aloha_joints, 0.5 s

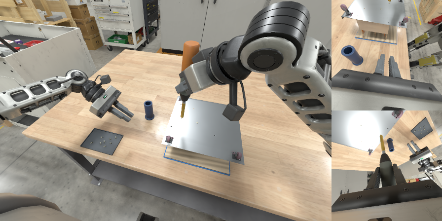R joints 67 17 -54 120 54 -93 37, 419 48 293, 46 50 -74, -74 67 0, 34. L joints 36 68 -47 94 -55 71 -88, 406 248 123, -1 -80 -61, -100 6 -5, 13. Torso joints 392. Base. Head 16 46. Camera 118 22 506, 67 19 -72, 27 -96 0
[0.623, 1.186, -0.814, 1.638, -0.966, 1.236, -1.538, 0.12, 1.168, 0.292, -0.945, 2.099, 0.934, -1.617, 0.639, 0.31, 0.392, 0.000, 0.000, 0.000, 0.273, 0.801]

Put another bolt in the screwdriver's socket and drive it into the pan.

[0.688, 1.255, -0.887, 1.767, -1.288, 1.270, -1.422, 0.12, 1.011, 0.647, -0.739, 2.211, 1.246, -1.475, 0.250, 0.00, 0.392, 0.000, 0.000, 0.000, 0.275, 0.801]
